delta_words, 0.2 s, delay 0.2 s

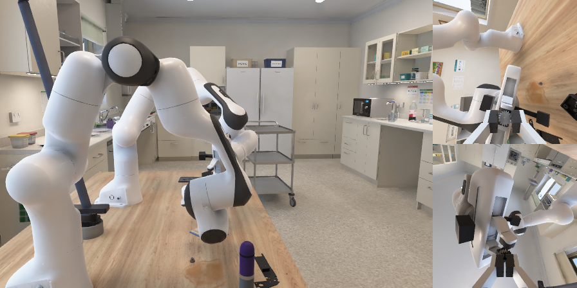R -19 284 1040, -4 -35 94, -95 30 7, 2. L -19 275 1067, -59 31 -75, 6 94 34, 17. Camera 524, 0 16 99, 100 0 0

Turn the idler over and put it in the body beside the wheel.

R right 0 open 12 L right 0 close 4
